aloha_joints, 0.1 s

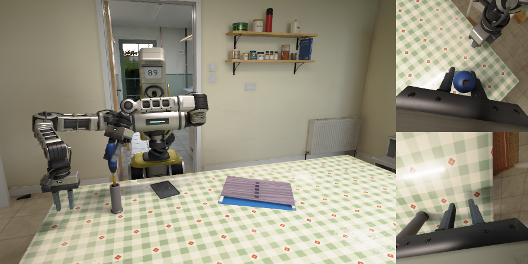R joints 108 63 -115 91 -82 81 24, 458 -374 84, -1 0 -100, 3 -100 0, 31. L joints 113 -9 -91 82 -87 66 43, 402 -213 231, 32 -39 -87, -78 -62 -1, 34. Torso joints 305. Base. Camera 1322 -116 554, -93 25 -25, 26 96 0
[1.967, -0.156, -1.592, 1.425, -1.527, 1.152, 0.755, 0.31, 1.876, 1.104, -2.002, 1.595, -1.437, 1.416, 0.419, 0.28, 0.305, 0.000, 0.000, 0.000]

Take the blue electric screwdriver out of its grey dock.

[2.025, -0.150, -1.521, 1.367, -1.458, 1.226, 0.692, 0.00, 1.867, 1.039, -1.978, 1.600, -1.426, 1.424, 0.334, 0.24, 0.305, 0.000, 0.000, 0.000]
